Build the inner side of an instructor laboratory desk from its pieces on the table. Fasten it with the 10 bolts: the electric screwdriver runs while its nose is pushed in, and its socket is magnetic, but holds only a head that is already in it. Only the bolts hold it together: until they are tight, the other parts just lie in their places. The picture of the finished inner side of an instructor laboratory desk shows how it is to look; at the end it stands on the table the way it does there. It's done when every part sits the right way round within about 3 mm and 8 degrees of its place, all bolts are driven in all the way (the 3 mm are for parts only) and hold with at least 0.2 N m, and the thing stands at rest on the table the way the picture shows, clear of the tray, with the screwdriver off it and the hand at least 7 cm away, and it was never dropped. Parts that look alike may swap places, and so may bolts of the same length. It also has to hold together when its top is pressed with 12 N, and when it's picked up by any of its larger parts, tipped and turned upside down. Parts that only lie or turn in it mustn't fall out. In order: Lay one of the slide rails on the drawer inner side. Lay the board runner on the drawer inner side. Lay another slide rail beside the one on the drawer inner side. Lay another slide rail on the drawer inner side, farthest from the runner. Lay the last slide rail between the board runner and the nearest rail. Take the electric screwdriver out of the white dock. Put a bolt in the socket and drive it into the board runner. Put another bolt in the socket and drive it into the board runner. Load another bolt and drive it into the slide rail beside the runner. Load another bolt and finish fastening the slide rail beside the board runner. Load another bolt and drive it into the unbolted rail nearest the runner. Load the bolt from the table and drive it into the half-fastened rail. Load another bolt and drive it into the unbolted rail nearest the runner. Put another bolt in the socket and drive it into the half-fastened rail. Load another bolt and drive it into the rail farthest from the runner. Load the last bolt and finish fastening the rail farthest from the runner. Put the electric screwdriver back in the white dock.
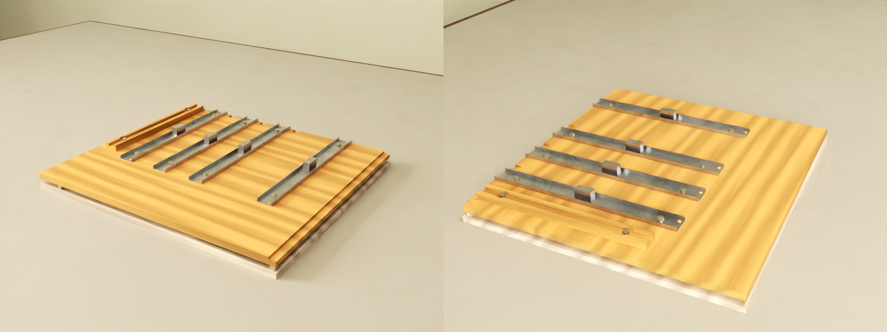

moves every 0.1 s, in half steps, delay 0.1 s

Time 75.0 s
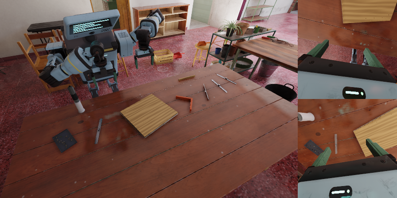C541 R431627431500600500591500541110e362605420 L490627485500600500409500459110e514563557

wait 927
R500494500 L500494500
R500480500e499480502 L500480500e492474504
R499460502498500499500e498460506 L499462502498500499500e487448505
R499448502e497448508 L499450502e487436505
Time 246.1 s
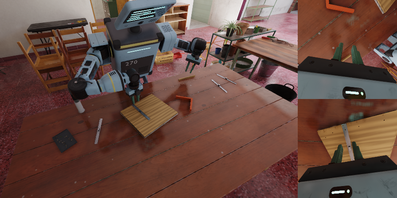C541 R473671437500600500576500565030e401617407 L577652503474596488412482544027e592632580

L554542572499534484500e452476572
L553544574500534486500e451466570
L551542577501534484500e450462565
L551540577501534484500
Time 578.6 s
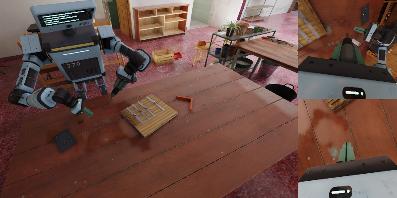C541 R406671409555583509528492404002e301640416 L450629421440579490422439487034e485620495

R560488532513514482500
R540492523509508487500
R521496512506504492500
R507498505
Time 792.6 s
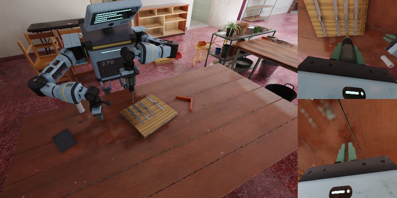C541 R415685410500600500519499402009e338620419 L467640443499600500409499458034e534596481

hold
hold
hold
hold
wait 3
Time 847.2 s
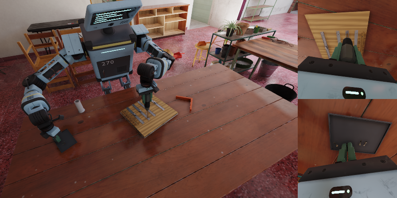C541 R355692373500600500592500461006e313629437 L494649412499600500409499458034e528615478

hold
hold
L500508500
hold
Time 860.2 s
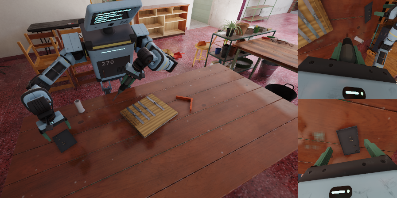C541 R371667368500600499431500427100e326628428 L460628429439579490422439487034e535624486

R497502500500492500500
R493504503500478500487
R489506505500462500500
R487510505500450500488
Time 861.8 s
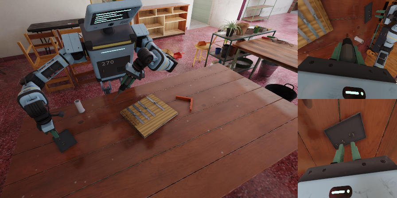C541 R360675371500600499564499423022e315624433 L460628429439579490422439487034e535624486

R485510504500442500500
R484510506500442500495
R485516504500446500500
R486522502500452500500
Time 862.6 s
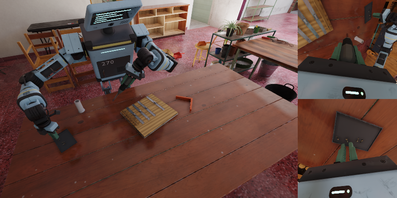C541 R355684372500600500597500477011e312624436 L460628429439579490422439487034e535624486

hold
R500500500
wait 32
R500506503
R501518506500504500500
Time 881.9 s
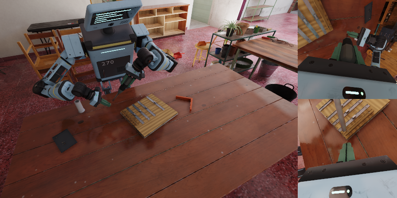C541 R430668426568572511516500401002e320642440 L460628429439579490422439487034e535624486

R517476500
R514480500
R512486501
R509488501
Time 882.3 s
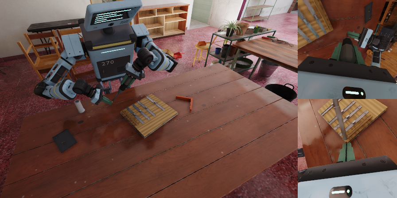C541 R433663426568573511516500401002e324643437 L460628429439579490422439487034e535624486

R506488502
R506490502
R509488501
R509488501
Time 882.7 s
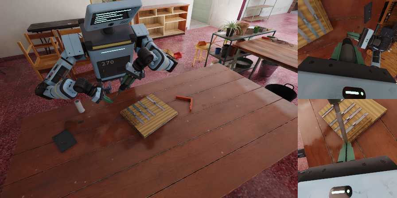C541 R435661426567573511516500401002e326643436 L460627429439579490422438487034e535624486

R509488501
hold
hold
hold
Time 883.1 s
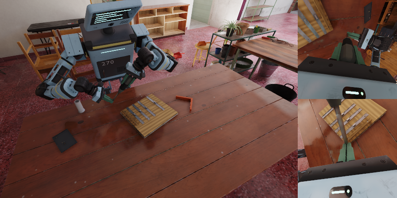C541 R436660426567573511516500401002e327643435 L461627429439579490422438487034e535624486

R502496501
R497500500
R497504500
hold
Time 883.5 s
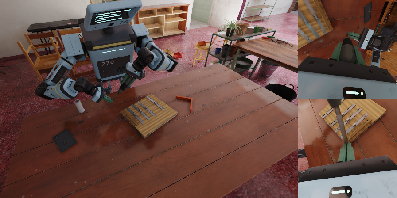C541 R435660426567573511516500401002e326643436 L460627429439579490422438487034e535624486

hold
R500498500
hold
Re506518509
hold
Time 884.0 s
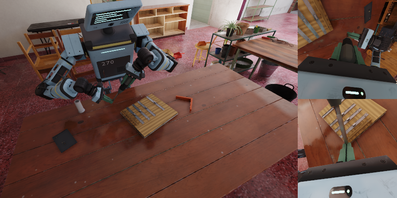C541 R435661426568573511516500401002e326643436 L460628429439579490422438487034e535624486

hold
hold
hold
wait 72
R500500500500500500515
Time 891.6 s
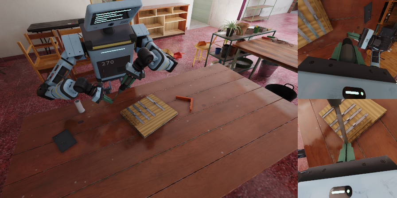C541 R435661426568573511516500401002e327645437 L460628429439579490422438487034e535624486

R499502502500500500509
R496504502
hold
R496504502 L500496500
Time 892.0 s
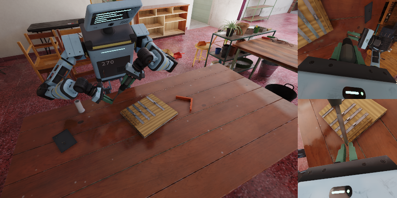C541 R435661426568573511516500401011e326645437 L460628429439579490422439487034e535624486

R489514502
R478524497502502501500 L500496500
R459530489505506506500
R440532478511514512500 L500496503500500500500
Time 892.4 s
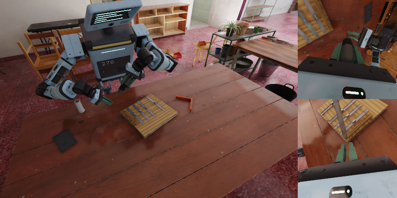C541 R431665426567573511514501401011e323645439 L460628429439579490422439487034e534624486

R423526463515524520500 L508500510503498492500
R411518452519530525500 L516504519506494485500
R406516449519534528500 L522508528508492479500
R406516449519536528500 L526512536511490474500
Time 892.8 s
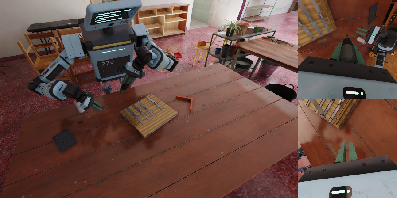C541 R413670417557582508494514401011e313638443 L462629432446584491418446483034e535622486

R408516450518536530500 L528512537511488471500
R408514450515536530500 L528512537511488471500
R406514449512538528500 L530512538511488471500e515460503
R404512449510540527500 L531512536509488470500e518446505
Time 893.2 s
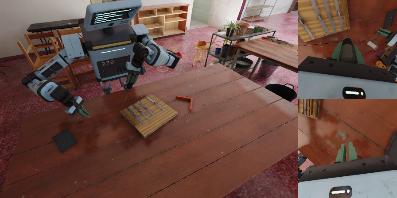C541 R393673406540592506463522410011e307629444 L468632440467594495410467471034e538617487

R404512452510540527500 L531508536507488469500e517442504
R407512452508540527500 L528508537508490471500e512444504
R408512450505540528500 L528516534507490473500e510452507
R407510447503540527500 L524520529504490476500e507460507
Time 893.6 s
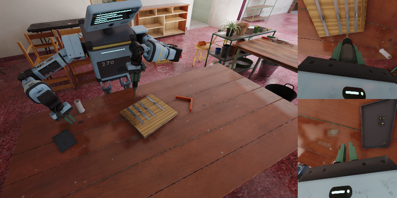C541 R372676395522597503434518427011e303623445 L475635448490600498408491462034e542606488

R408512450502540526500 L512524518502494487500e504476505
R414514455500538524500 L504522508502498497500
R432518465498530520500 L502510501e502496501
R454526475498522513500 L500502500
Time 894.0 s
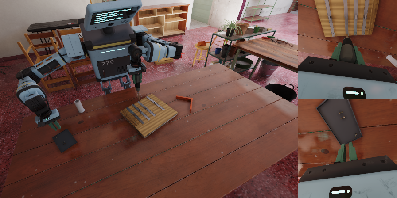C541 R352679384505600501413504451011e303621445 L477640451499600500409499459034e543601489

R478528487
R493524495498502503500
R500514500499500502500
R502504501
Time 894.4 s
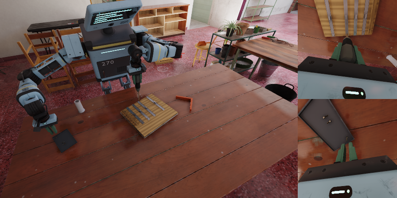C541 R348684382500600500410500457011e304623445 L477640451499600500409499459034e543600489

hold
hold
hold
hold
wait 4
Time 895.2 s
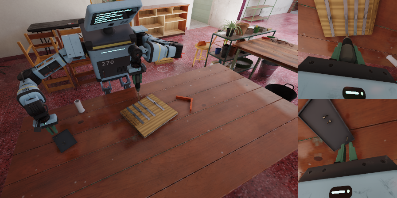C541 R348684382500600500410500457011e304623445 L477640451499600500409499459034e543600489

hold
hold
hold
hold
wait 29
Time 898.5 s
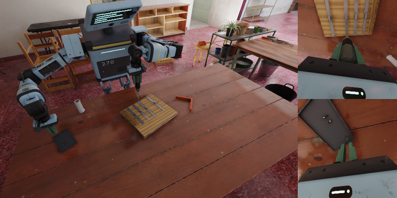C541 R348684382500600500410500457011e304623445 L477640451499600500409499459034e543600489

hold
hold
hold
hold
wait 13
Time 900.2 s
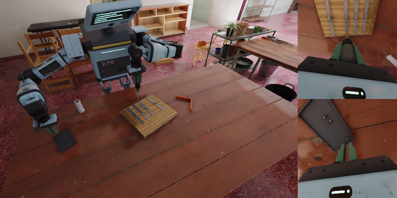C541 R348684382500600500410500457011e304623445 L477640451499600500409499459034e543600489

hold
hold
hold
hold
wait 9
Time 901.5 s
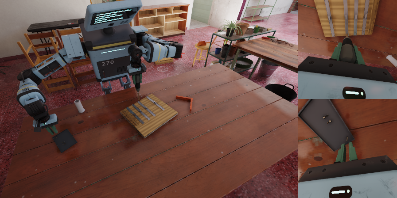C541 R348684382500600500410500457011e304623445 L477640451499600500409499459034e543600489

hold
hold
hold
hold
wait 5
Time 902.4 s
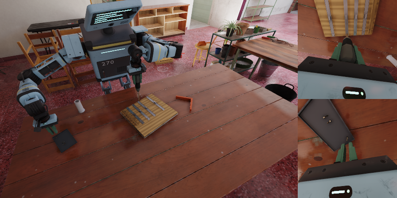C541 R348684382500600500410500457011e304623445 L477640451499600500409499459034e543600489

hold
hold
hold
hold
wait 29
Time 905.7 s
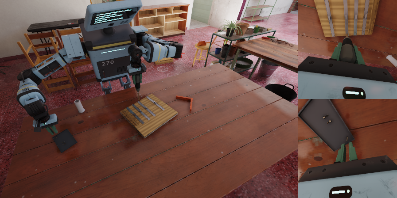C541 R348684382500600500410500457011e304623445 L477640451499600500409499459034e543600489

hold
hold
hold
hold
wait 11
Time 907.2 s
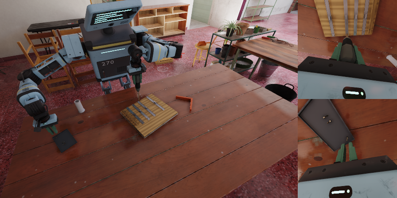C541 R348684382500600500410500457011e304623445 L477640451499600500409499459034e543600489

hold
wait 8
R500504497 L500502500
R504516491500498500500 L502510501
R508524486500496500500 L503518500
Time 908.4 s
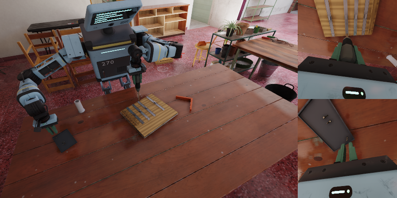C541 R348685382500600500410500457011e304623445 L477641451499600500409499459034e543600489

R506526485500496500500 L503518500
R505524489 L500512500
R502520497 L499508502
R500514500 L499508502
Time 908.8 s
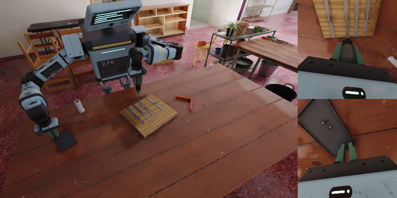C541 R349690379500600500411500455011e307627443 L478645451499600500409499459034e544603490

L500506500
R497506500499500502496 L500504500
hold
hold
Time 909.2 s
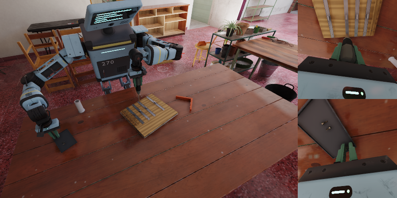C541 R350691379500600499411500455008e307628443 L478646451499600500409499459034e544603490

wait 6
R499506502
hold
hold
hold
Le488562496
hold
hold
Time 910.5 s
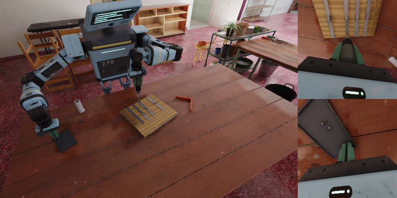C541 R349691379500600499411499455004e307628443 L478646451499600500409499459034e543609490

hold
hold
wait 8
R499506502501500498505
L500498497
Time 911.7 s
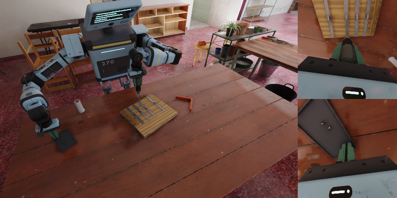C541 R349691379500600499411499455004e307628443 L478646451499600500409499459034e542611489

L500496497
L500494497
R500500500502500501503 L498492499
R500486500
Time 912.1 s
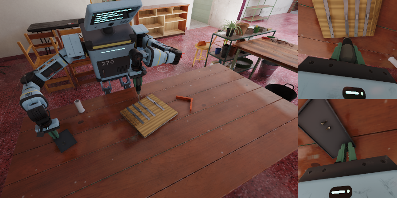C541 R349691379500600499411500455009e307627443 L478646451499600500409499459034e542611489

R505468496500496500514 L500498500
R519450491500492500500 L502500501
R533444484500486500522 L502502501
R542452478500482500500 L500504500
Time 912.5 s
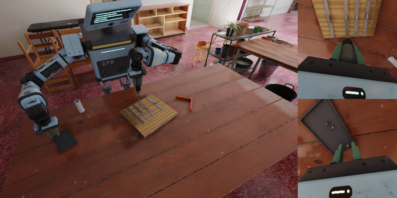C541 R351685378500600500412500452026e308626442 L478646451499600500409499459034e542611489

R546460476500480500530
R547462474500480500500 L500500500
R547462474500478500530
R547462474500478500500
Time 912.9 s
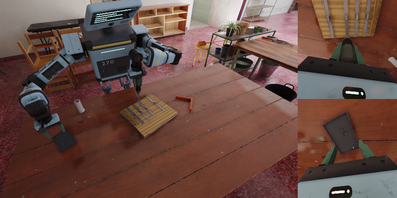C541 R361675373500600500420500440069e316627435 L478647451499600500409499459034e542611489

R543466477499482502517
R534474482499486502500
R522482489500490500500
hold
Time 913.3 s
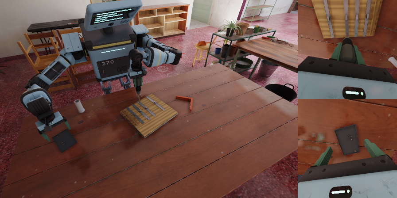C541 R370668368499600500430499429100e325627428 L478647451499600500409499459034e542611489

hold
R500500500
hold
Le486544495
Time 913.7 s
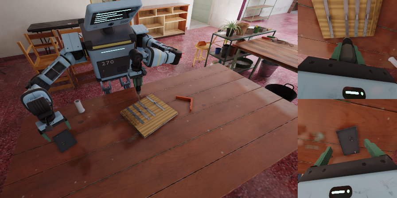C541 R372667367500600500431500428100e326627427 L478647451499600500409499459034e542611489

hold
hold
hold
hold
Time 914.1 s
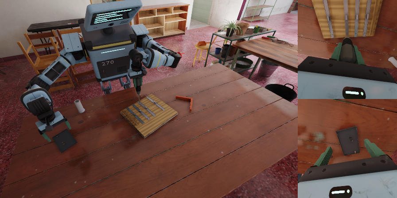C541 R372667367500600500431500428100e326627427 L478647451499600500409499459034e540617489

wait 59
R499500502500500500489
R488506506500498500500 L500504500
R475512514500496500469 L500508500
R462518522500496500500 L499510502
